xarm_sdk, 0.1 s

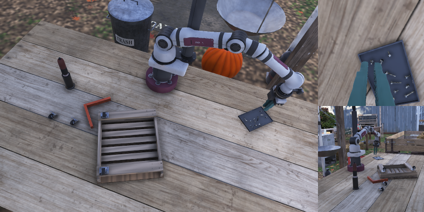R 1 541 54, -13 -5 -99, 93 33 -14, 10. Camera 806 200 986, -54 -13 -83, -33 94 7
arm.set_servo_cartesian([0.7, 541.1, 54.0, -172.2, 0.0, 109.6])
arm.set_gripper_position(106)

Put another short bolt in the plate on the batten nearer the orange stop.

arm.set_servo_cartesian([0.2, 543.0, 53.9, -172.3, -0.4, 109.3])
